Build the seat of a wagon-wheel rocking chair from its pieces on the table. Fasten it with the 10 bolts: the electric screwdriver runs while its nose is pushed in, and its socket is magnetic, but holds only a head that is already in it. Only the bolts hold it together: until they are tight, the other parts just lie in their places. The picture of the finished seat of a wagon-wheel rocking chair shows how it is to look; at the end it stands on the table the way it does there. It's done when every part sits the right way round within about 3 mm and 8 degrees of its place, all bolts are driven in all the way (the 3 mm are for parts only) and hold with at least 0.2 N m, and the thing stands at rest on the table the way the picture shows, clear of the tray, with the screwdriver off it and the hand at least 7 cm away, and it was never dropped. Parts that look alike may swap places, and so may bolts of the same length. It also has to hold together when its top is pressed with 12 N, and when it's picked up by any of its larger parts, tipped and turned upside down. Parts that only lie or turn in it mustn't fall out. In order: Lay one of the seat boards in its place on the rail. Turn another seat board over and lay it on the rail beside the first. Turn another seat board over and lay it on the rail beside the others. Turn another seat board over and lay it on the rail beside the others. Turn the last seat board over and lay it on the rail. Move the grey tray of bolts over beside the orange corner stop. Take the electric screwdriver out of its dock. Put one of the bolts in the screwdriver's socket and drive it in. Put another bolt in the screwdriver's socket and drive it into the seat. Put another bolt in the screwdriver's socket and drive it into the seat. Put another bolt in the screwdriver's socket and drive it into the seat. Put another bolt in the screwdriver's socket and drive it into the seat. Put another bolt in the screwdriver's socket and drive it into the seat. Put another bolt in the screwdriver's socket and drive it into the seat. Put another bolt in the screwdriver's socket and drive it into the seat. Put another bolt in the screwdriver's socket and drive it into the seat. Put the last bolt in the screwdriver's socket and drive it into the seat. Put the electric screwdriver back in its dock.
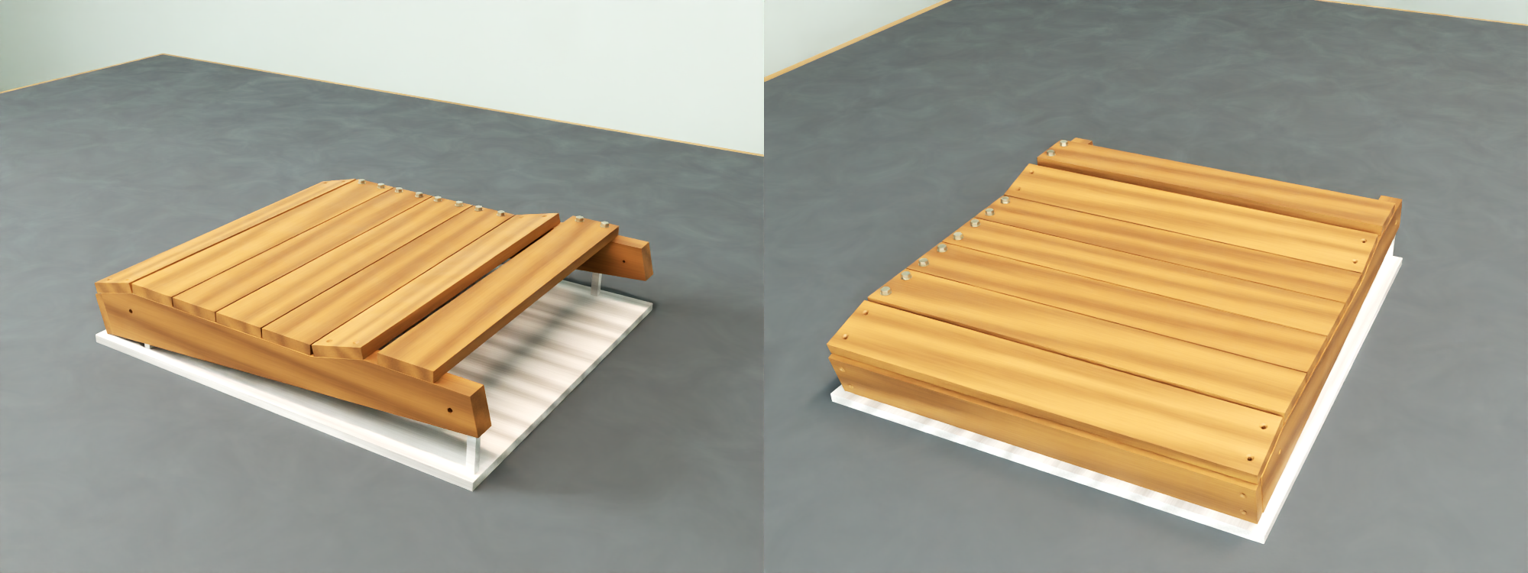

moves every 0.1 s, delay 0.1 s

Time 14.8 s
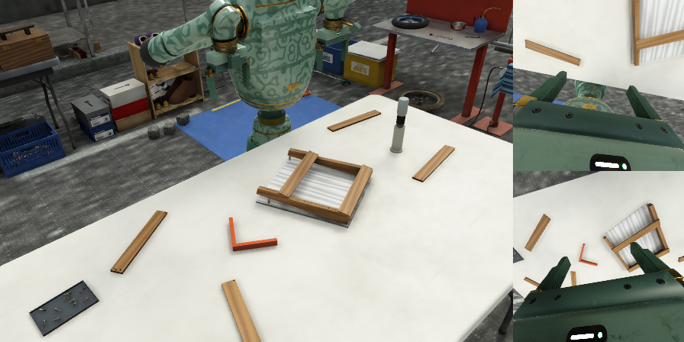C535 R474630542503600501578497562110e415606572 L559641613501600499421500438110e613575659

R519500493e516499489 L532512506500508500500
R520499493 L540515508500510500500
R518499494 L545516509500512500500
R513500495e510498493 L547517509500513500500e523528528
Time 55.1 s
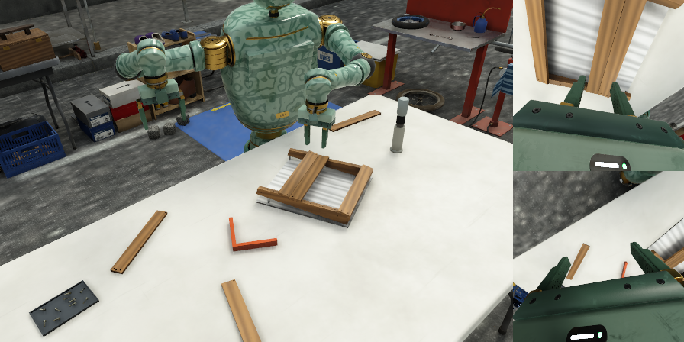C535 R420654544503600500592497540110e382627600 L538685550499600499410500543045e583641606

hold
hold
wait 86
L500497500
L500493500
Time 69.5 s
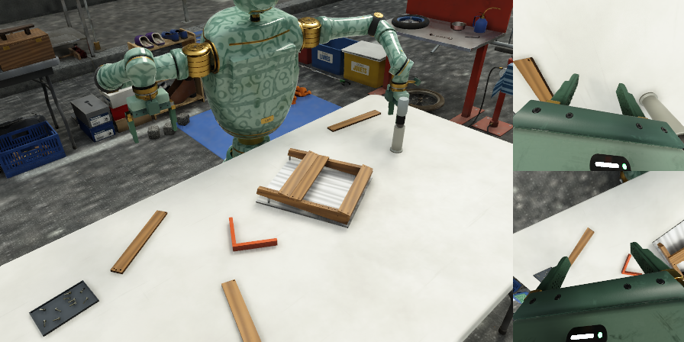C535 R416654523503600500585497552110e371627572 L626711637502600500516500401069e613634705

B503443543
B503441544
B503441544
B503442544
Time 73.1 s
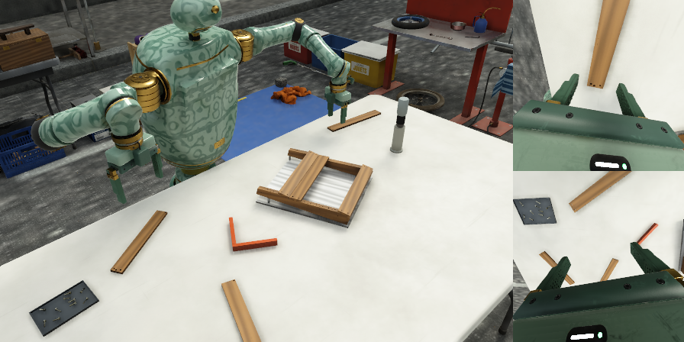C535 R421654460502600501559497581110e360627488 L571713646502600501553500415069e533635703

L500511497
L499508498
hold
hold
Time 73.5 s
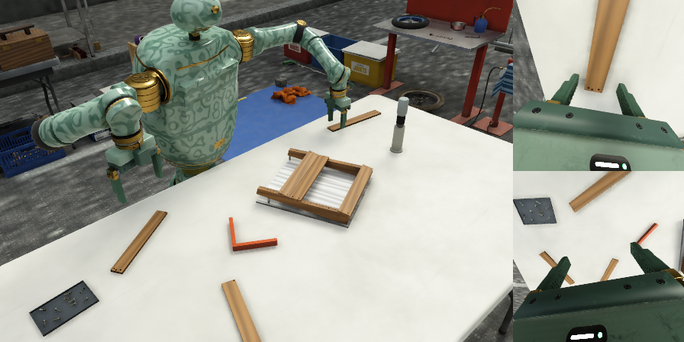C535 R421654460502600501559497581110e360627488 L571718644502600501552500414069e535636701

hold
hold
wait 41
R501500501 L500501501500500501488
R505501505502500499500 L500505504500499501500
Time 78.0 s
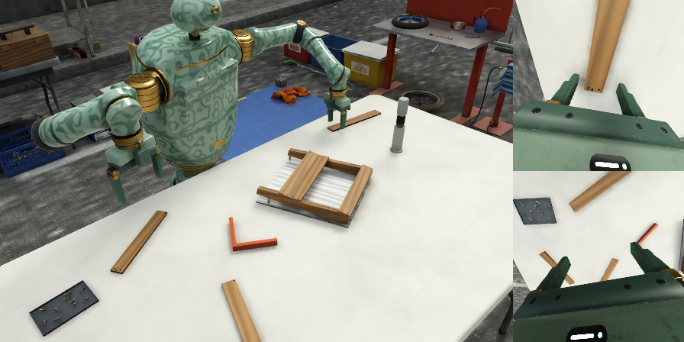C535 R421654460502600501559497581110e360627488 L571718644502600501552500414069e535636701

R511502510505501497460 L500508505
R519503517508501494460 L500509504
R528505524511501492460 L500508501500500500493
R536505530514502491482 L500504500
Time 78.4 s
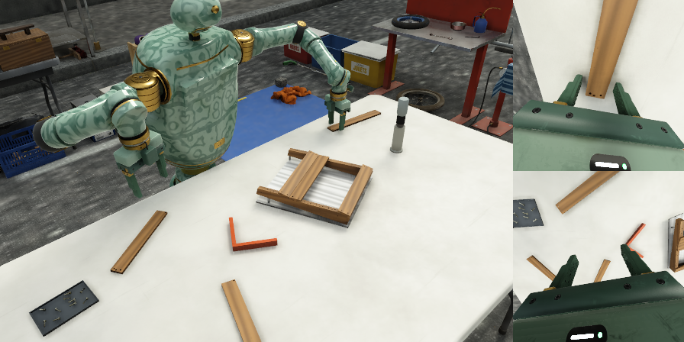C535 R427655465509599510559486579068e362628487 L571722646501600501553501415050e535637701

R542505535517503489500 L500501500500500500491
R544506537518503488500
R543506537518502488500 L500500501500500500488
R544506537518502488500
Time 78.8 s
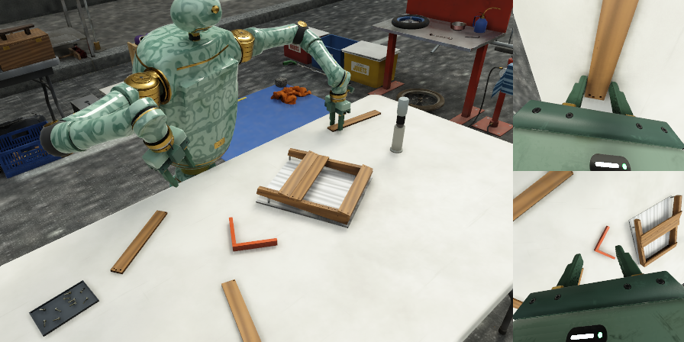C535 R446658480525591533558459570060e367629484 L571723646501600501553501415037e535637701

R544506537518502488500
R544505537519502489500
R544505536519502489500 L500499500
R544505535519503489500e519511494 L499495500499500500490
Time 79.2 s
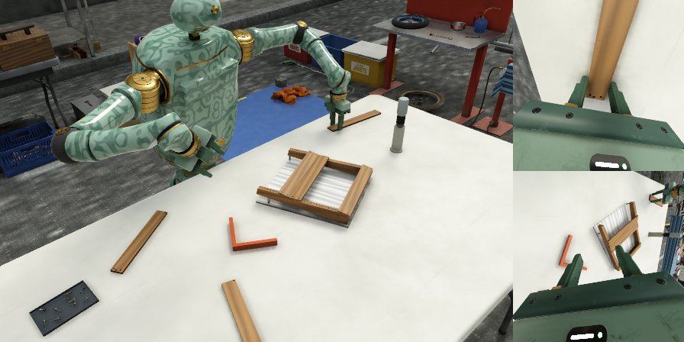C535 R466661495540573555550432554060e374633480 L571723646501600501553501415037e535637701

R543504535518503489500 L499489500499501501500
R542503535518502488500 L499480499497503502500
R542504535519502489500 L499471498494504503500
R542503534519502489500 L497461497491506505500
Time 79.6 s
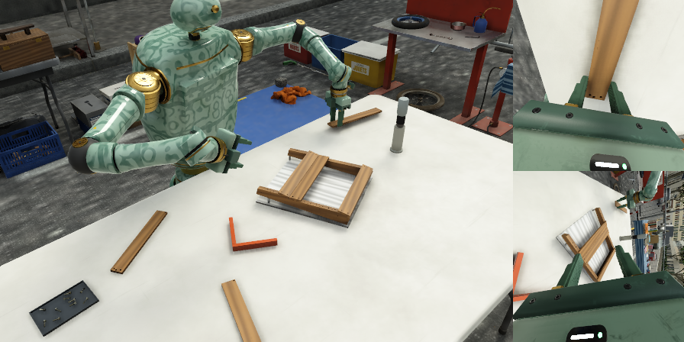C535 R485663510552548571539413531060e384640478 L571716646499600497550498413037e534636702

R542503533519502489500 L495457493488509507500
R541503533518501489500e533541507 L491459485485511508500
R539503533517501490500e534550515 L487464476484511509500
R535502532516501492500e532553522 L482471467483511508500
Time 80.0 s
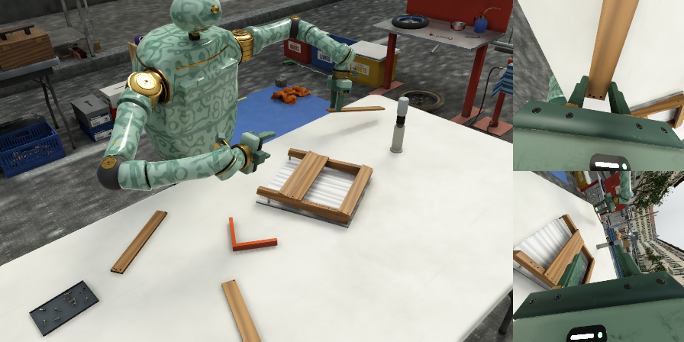C535 R503664524558519579524403506060e398654478 L568699641487597479539486409037e530633707

R529500529514501493500e528549526 L477478460482511507500
R522499524510501495500e522537523 L473482456481510507500
R516499519506501497500e516525518 L471484452481510506500
R509499513503501498500 L471484451481510505500
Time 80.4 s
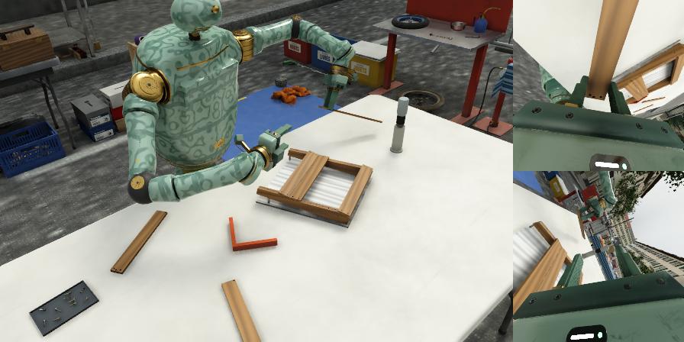C535 R515665535559499581515402488060e411674488 L557690623471586458526465410037e531633705

R504499507 L471484451480509505500
R501500503 L472484452479508505500
R500500501 L473484451479508504500
L473483451479507503500e514505483
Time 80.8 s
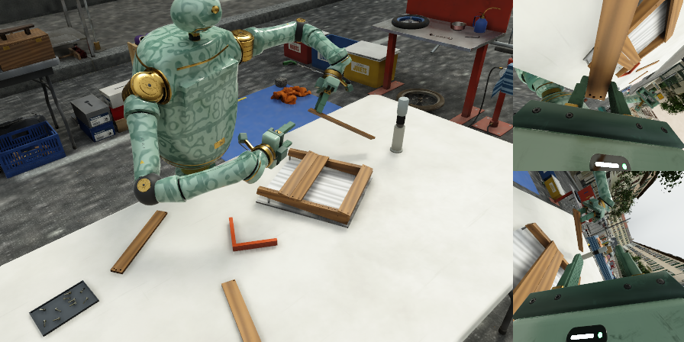C535 R517665538560497580514402486060e414678490 L544683602457568440518442421037e536634700

L472483451479506503500
L473483452478506502500
L473484453478505502500
L473483453478504502500e511526474
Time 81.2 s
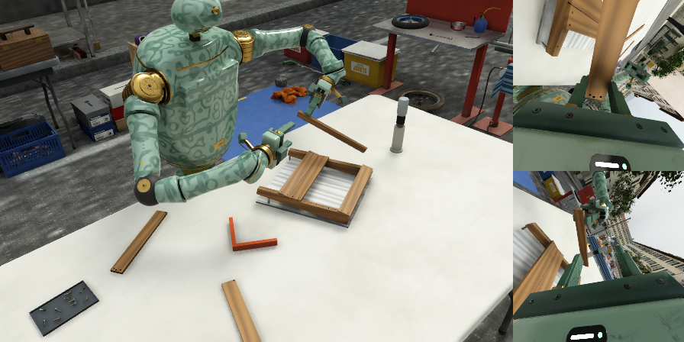C535 R517664538560497580514402486060e414678490 L532676581448545427514421441037e542638691

L473483453478503501500e507537472
L472483454478502501500e503545469
L474483456479502502500e498549467
L478485462481501502500e493547468
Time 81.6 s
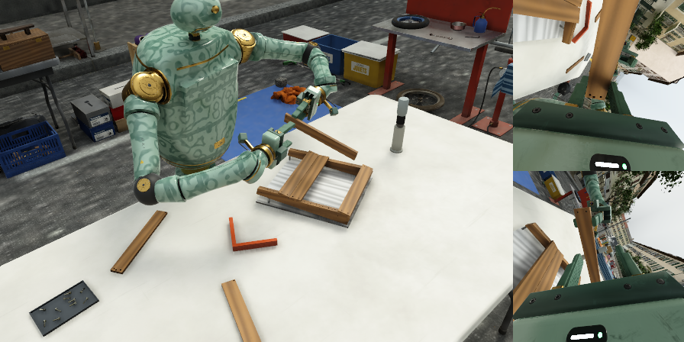C535 R517665538560497580514402486060e414678490 L519668561443519420514406468037e545652679

L482488470485500501500e490541473
L488492480490499500500
L493495488494499500500
hold
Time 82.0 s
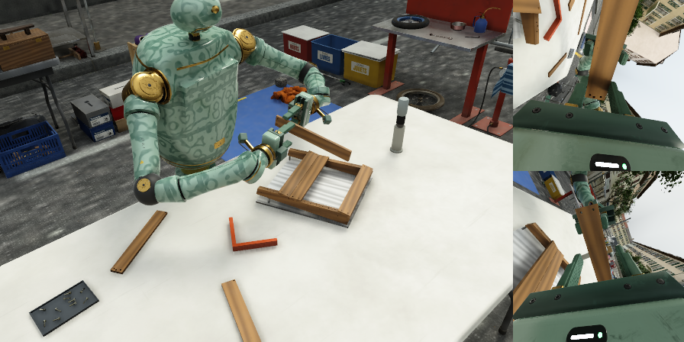C535 R517665538560497580514402486060e414678490 L513664550442502418515402487037e542669667

L499499499499500501500
hold
hold
hold
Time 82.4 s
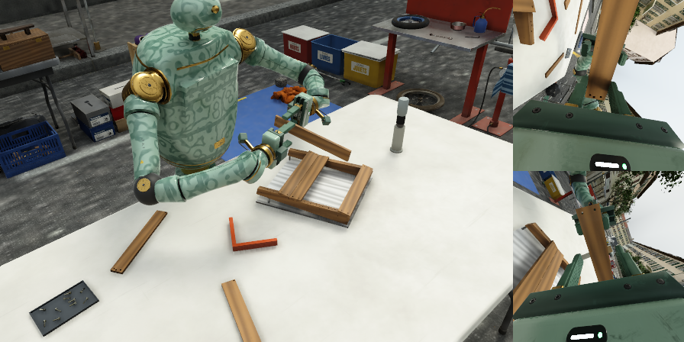C535 R517665538560497580514402486060e414677490 L512663549442500418516402488037e541670666

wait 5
R500499500500500500490
R501500502
R502500505
R504500508
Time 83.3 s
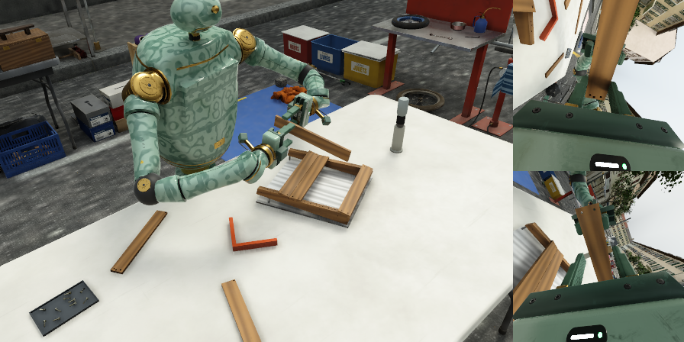C535 R518665538560497580514402486050e414678491 L512663549442500418516402488037e541670666

R506500511
R506500510500501501500
R504499506
R501499503500500500500
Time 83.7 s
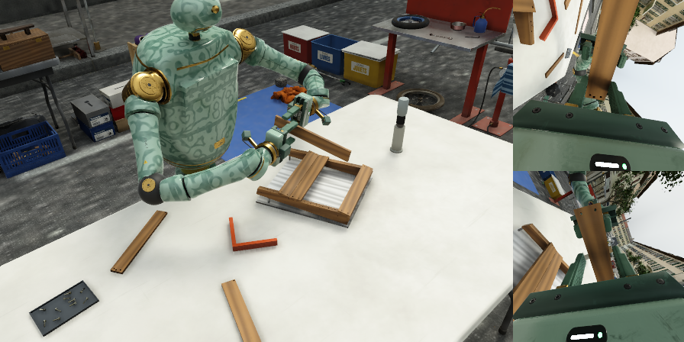C535 R520665542560497580515402486050e417678492 L512663549442500418516402488037e541670666

hold
hold
hold
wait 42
R500499501500500500492
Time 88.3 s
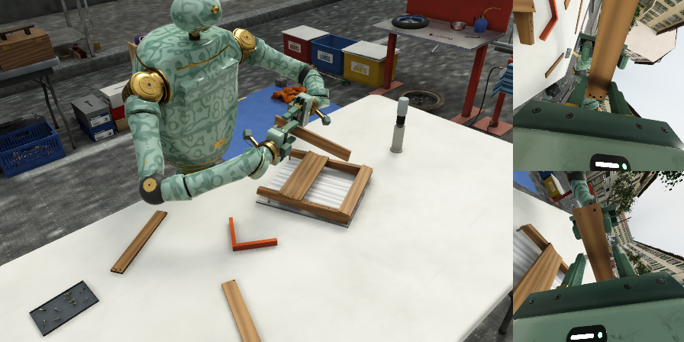C535 R521665543560497580515402486050e418678492 L512663549442500418516402488037e541670666

hold
hold
hold
R499500500500500500490
hold
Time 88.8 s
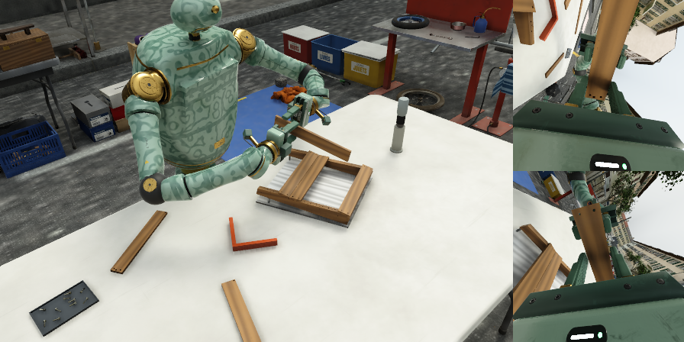C535 R521665543560497580515402486042e418678492 L512663549442500418516402488037e541670666

L499500500500500499500
hold
R500499500500500500494
L500499501
L500499501500500500519
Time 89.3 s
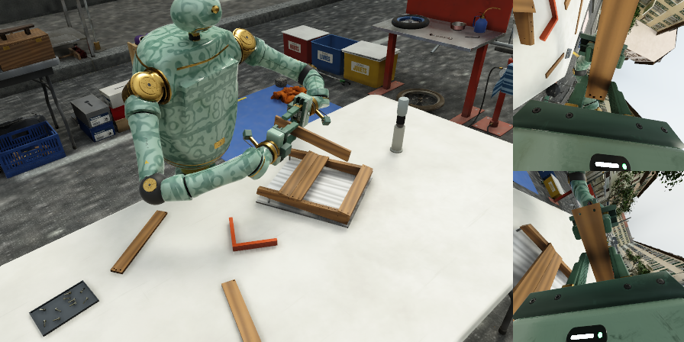C535 R521665543560497580514402486037e418678492 L512663549442500418516402488037e541670666

hold
hold
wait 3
L500500501e497504500
L502500504
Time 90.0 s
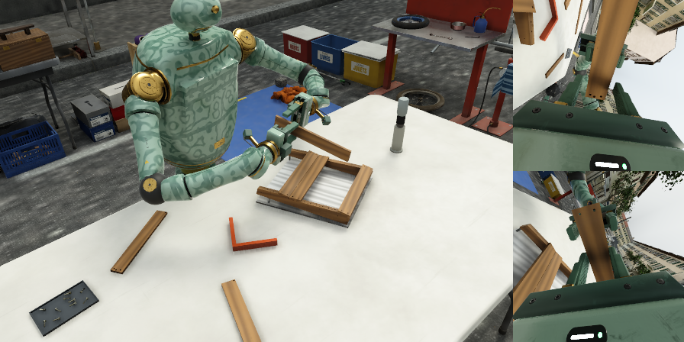C535 R521665543560498580515402486037e418678492 L512663549442500418516402488056e541670666

L505499509e495505507
L510499515
R499500500499500499500 L513500519e492506514
R499501498497500499500 L514500521
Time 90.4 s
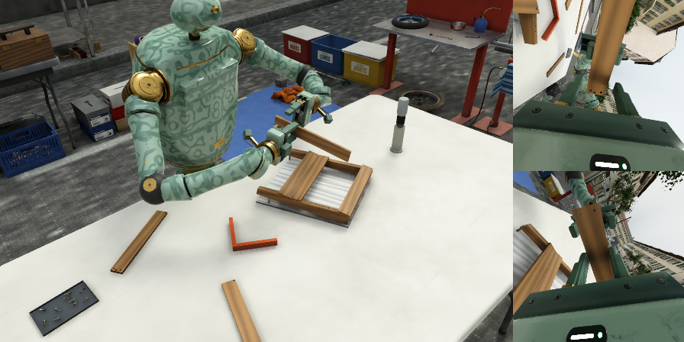C535 R521665543560497580515402486037e418678492 L515663553443500418516402488056e540672669

R500503496494500498500 L512500518e491506512
R501506494487499496500 L509499513
R503511493480498494500 L505500507
R506514491474497493500 L502500503e497503501
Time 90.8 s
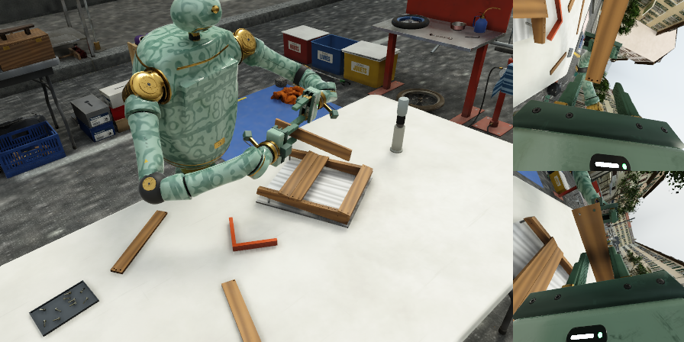C535 R521667541560504580511401497037e418676490 L521663560443500418516402488056e536674675

R509515490470495492500
R511514489467492491500
R513512489466490492500
R515510488467488493500
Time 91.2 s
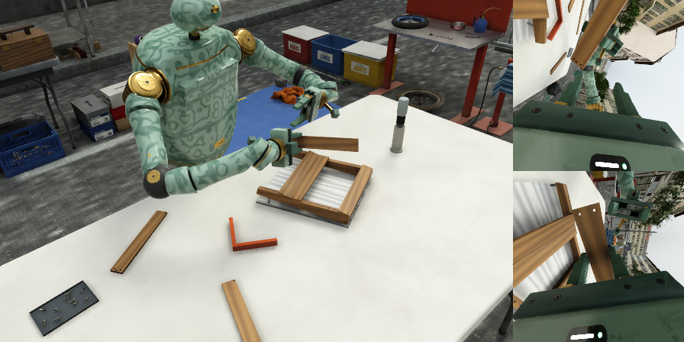C535 R525673537555533577498408540037e424669487 L521663561442500418516402488056e536675675

R514509488468486494500
R513510489469484494500
R511513489470483495500
R508516490470481497500
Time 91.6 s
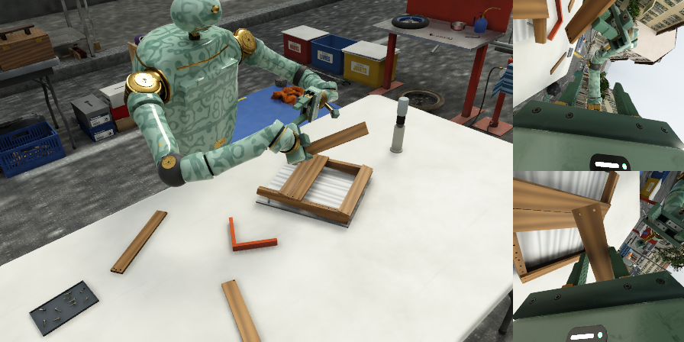C535 R531678532544563564478439576037e437659487 L521663561442500418516402488056e536675675

R505518492471479499500
R503520493473478500500
R502521492474476501500
R502521492475475503500
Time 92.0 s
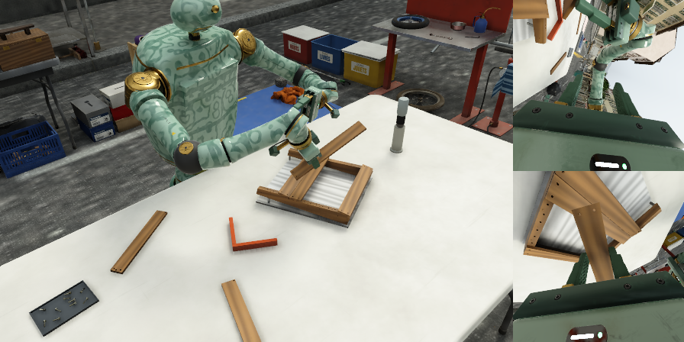C535 R533687528528586543451475583037e448652491 L521663561442500418516402488056e536675675

R502521493477475505500
R501521494479476507500
R500519495482478507500
R499516496486483506500
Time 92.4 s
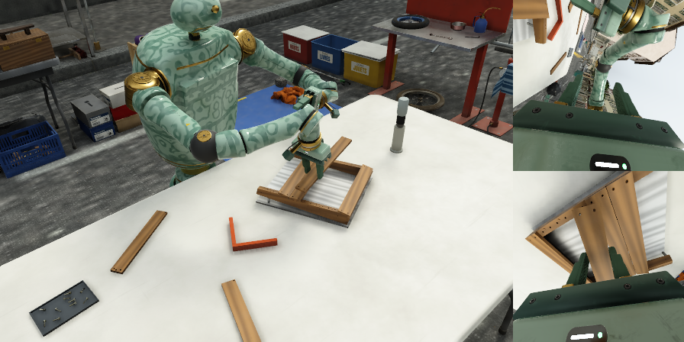C535 R534696524508598517422496563037e459649500 L521663561442500418516402488056e536675675

R499513498491488505500
R499510499495493503500
R499506500498497501500
R499502500
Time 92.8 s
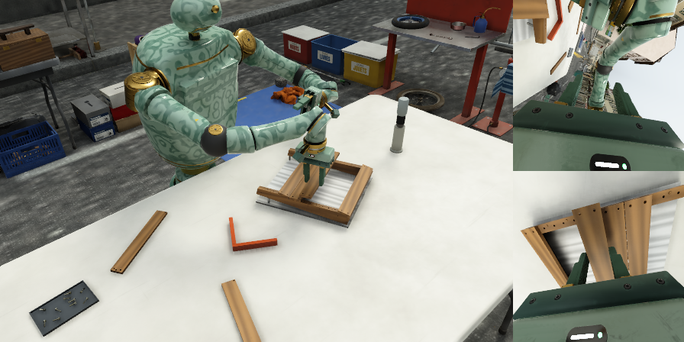C535 R534703523498600503412497547037e464649505 L521663561442500418516402488056e536675675

hold
hold
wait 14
R500501501
R502504502
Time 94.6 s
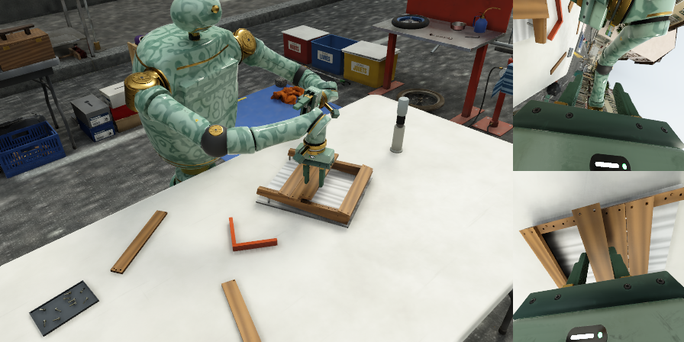C535 R534704523498600503411497546037e464649505 L521663561442500418516402488056e536675675

R503506503
R504506504
R504506504
R502506502
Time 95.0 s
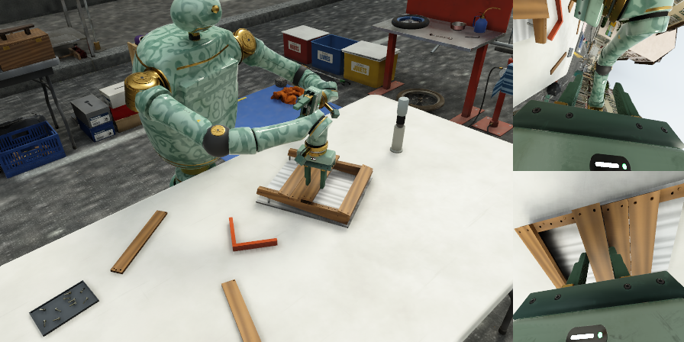C535 R535706524498600503411497546037e465651508 L521663561442500418516402488056e536675675

R500505501
R498504501
R497503501500501500500
hold
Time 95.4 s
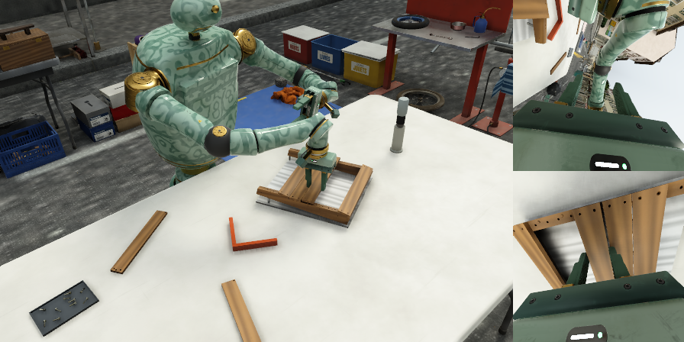C535 R536709525498600503411497546037e465652509 L521663561442500418516402488056e536675675

hold
hold
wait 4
R500500501500500499514
R500500500500500500504
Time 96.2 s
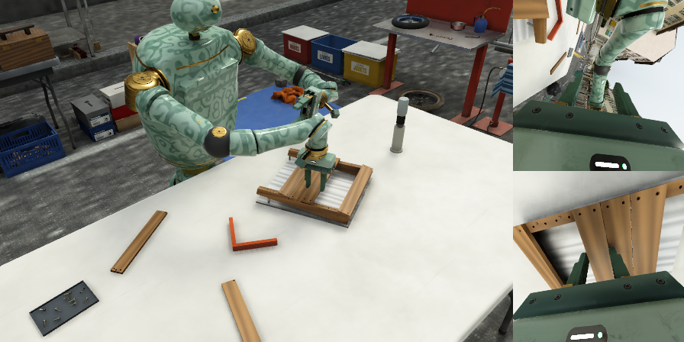C535 R536709525498600502412497547039e465652508 L521663561442500418516402488056e536675675

R499500500
hold
R500499500500500499505
hold
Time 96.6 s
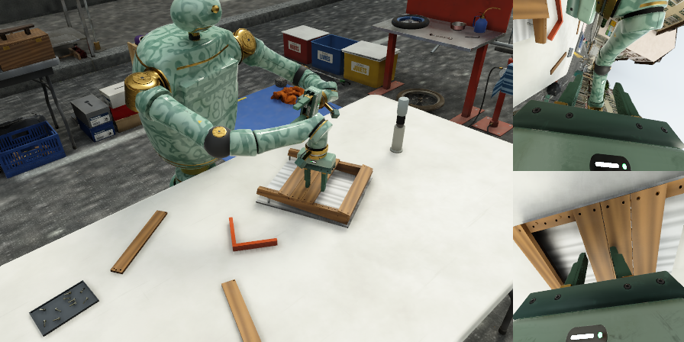C535 R535709525498600502412497547041e465652509 L521663561442500418516402488056e536675675

hold
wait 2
R499496500
R499491501
R500482503
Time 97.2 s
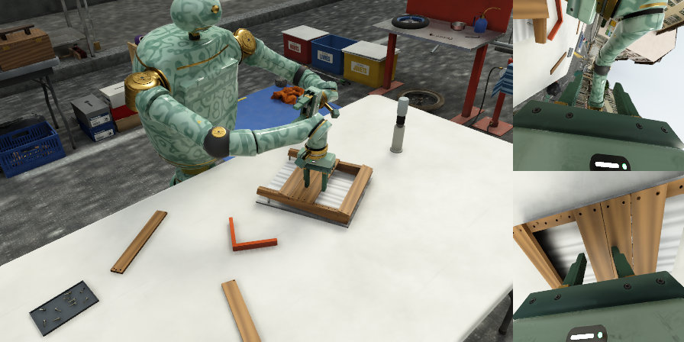C535 R535709525499600502412498547046e465652508 L521663561442500418516402488056e536675675

R502473504
R503463506
R504458508
R504459509500499501500
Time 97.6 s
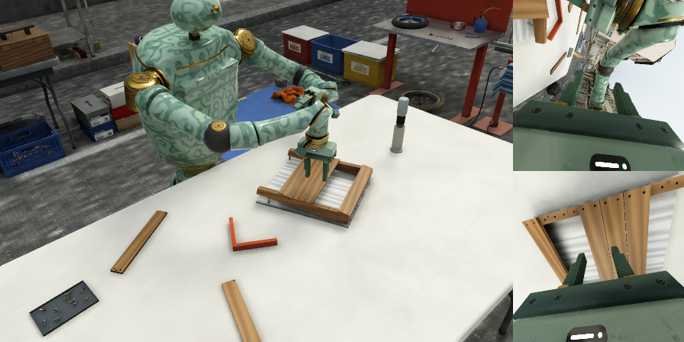C535 R536697526499600502412498547046e466646507 L521663561442500418516402488056e536675675

R503465508
R502476505
R501486503
R500494501
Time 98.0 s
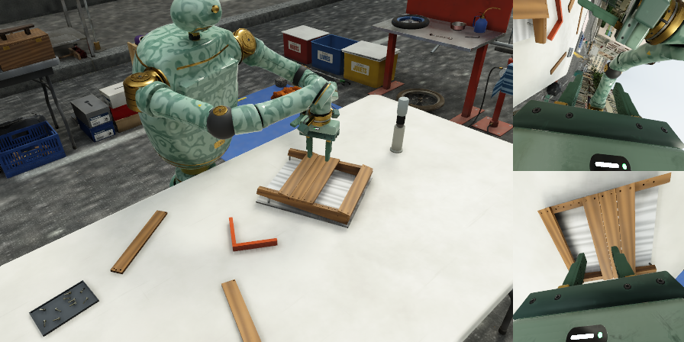C535 R538682529498600502411498546046e469637509 L521663561442500418516402488056e536675675

hold
R499499500
hold
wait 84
R500497500
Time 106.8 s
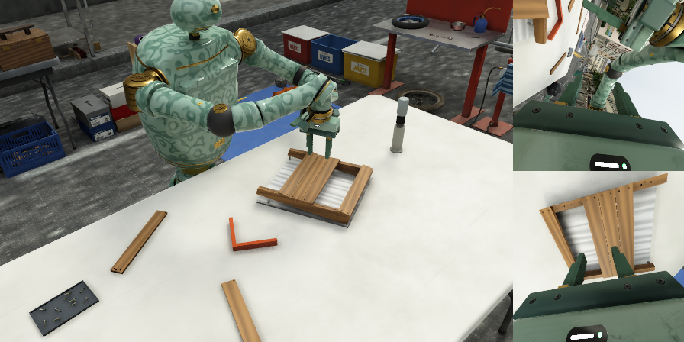C535 R538681530498600502411497546046e469636510 L521663561442500418516402488056e536675675

R500494500
R497491498500503500500
R494490494500507500524
R490492485500512500500
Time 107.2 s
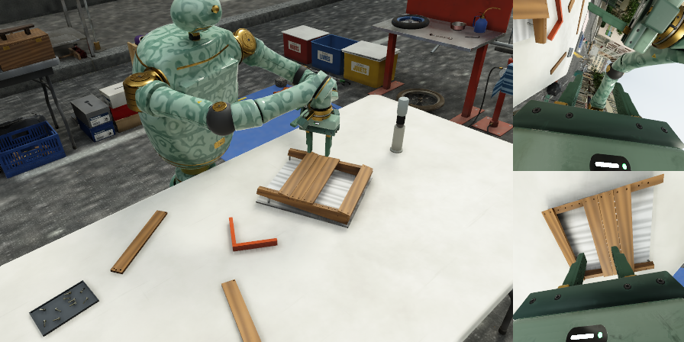C535 R537678529498600502413497549046e469634509 L521663561442500418516402488056e536675675

R485496478501517500500
R480503470501521500500
R476510464500524500500
R473515461500526500500
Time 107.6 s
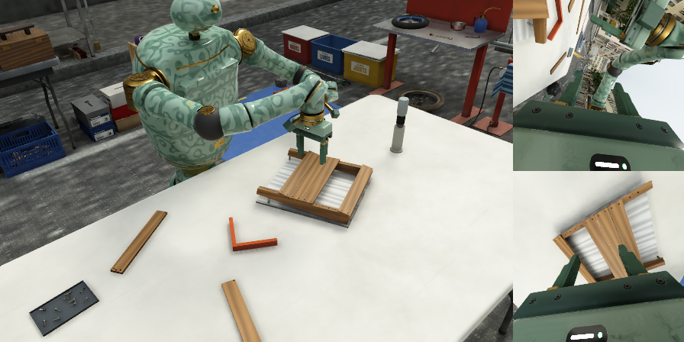C535 R530678518500600503430497571070e462633500 L521663561442500418516402488056e536675675

R473516461500526500500
R473515461500526501500
R474515461501526501500
R474515460500526500500
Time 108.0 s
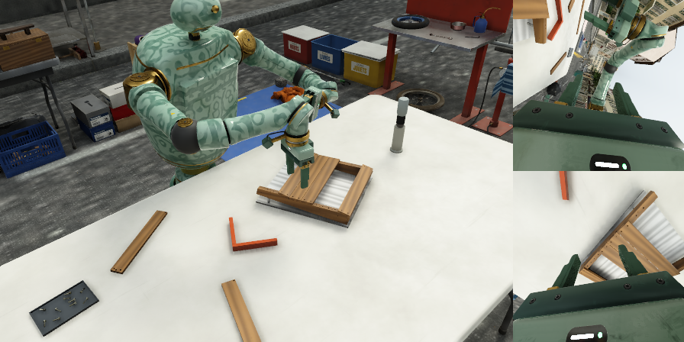C535 R518685501501600503463497593070e449635488 L521663561442500418516402488056e536675675

R473516460500526500500
R473515460500526500500
R473515461500526501500
R473515461500526501500
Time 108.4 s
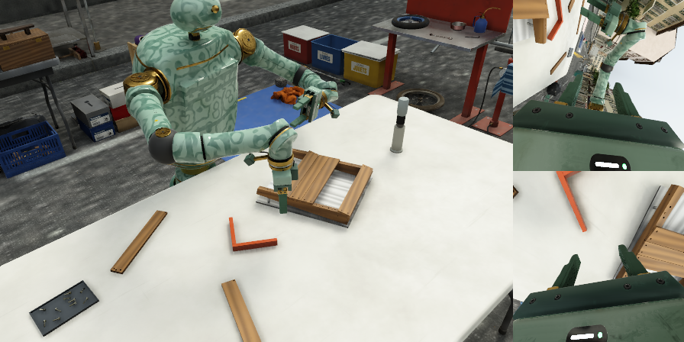C535 R506692483502600503503497600070e435637481 L521663561442500418516402488056e536675675

R473515460500526500500
R474514460500526500500
R474514460500526500500
R474514460499526500500
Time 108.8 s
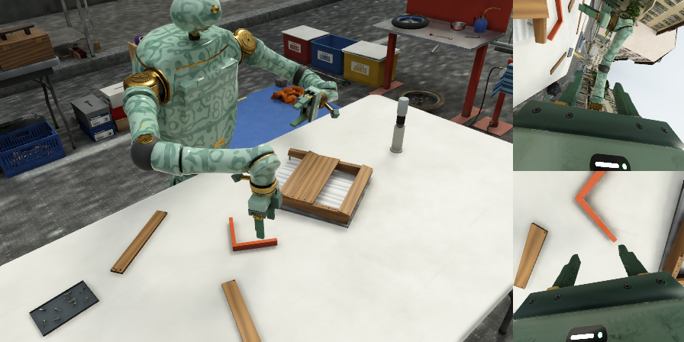C535 R494699466502600503542497591070e424639477 L521663561442500418516402488056e536675675

R474514461499526500500
R474515462500526500500
R474514462500526500500
R476515464500525500500
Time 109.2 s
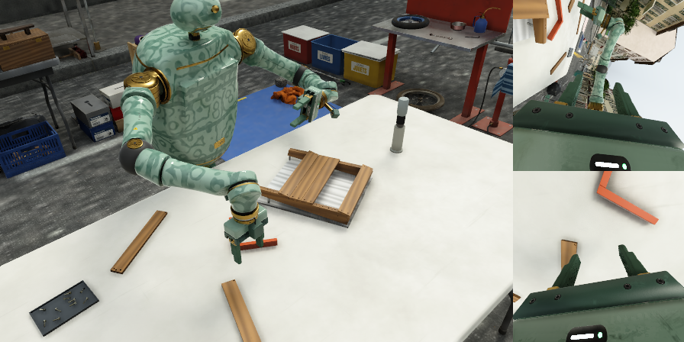C535 R483706449503600502575497566070e417641476 L521663561442500418516402488056e536675675

R479517469499523500500
R484518476499519500500
R489517484499514500500
R494514491499509500500
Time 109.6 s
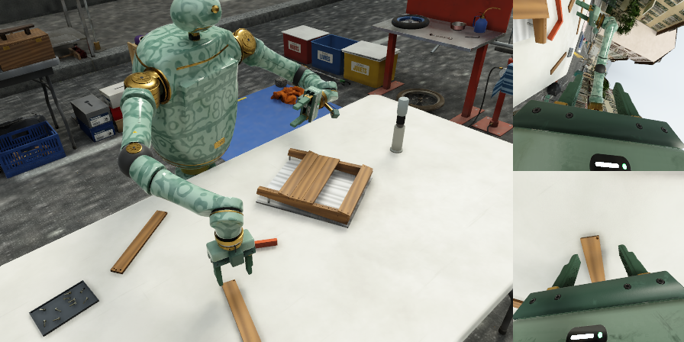C535 R474714436503600501592497539070e415644476 L521663561442500418516402488056e536675675

R497510497
R499505500500501500500
hold
hold
